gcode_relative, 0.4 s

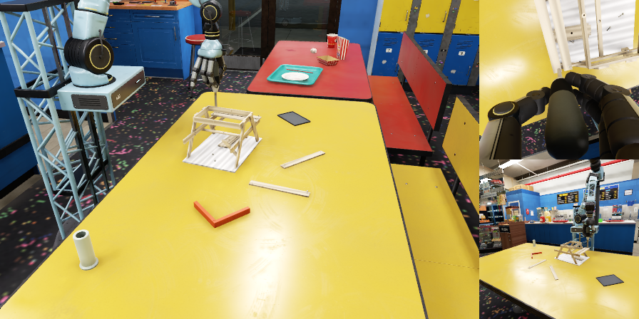R 498 186 245, -1 -3 -100, -51 -86 3, 24, tips 0 -22 175, 30 18 177, 0 26 178, -30 95 177. Base. Camera 826 -1326 729, -12 86 -49, 99 14 -1

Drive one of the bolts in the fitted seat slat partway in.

G91 G1 X-2.8 Y-4.1 Z0.0 A0.0 B0.1 C27.7 S9.8
